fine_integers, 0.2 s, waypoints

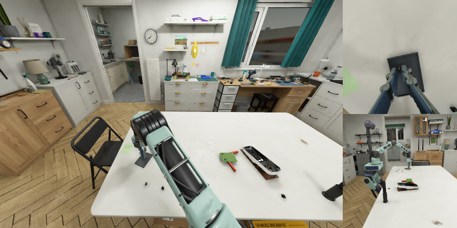R 543 347 23, 0 -1 -100, -37 -93 1, 12. Base. Head 1 33. Camera 8 136 725, 84 1 -54, 1 -100 0
54307,34669,2317,30814,-5828,-27,1201,0,0,0,149,5744

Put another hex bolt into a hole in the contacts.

54307,34669,2117,30889,-5666,5,603,4,26,0,149,5727
